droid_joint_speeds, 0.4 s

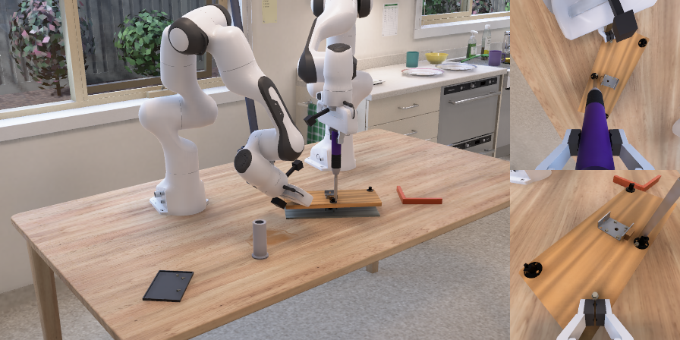R joints -20 19 42 153 93 36 16, 371 -125 68, -7 77 -64, 100 9 0, 2. L joints 36 2 9 127 0 51 -61, 439 -16 266, -1 -1 -100, -97 26 0, 30. Camera 1762 -1279 768, -77 55 -31, 59 81 -2

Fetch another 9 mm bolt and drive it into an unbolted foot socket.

[0.00, 0.00, 0.00, 0.00, 0.00, 0.00, 0.00, 1.00, 0.00, 0.01, 0.00, 0.01, 0.00, -0.02, 0.00, 1.00]
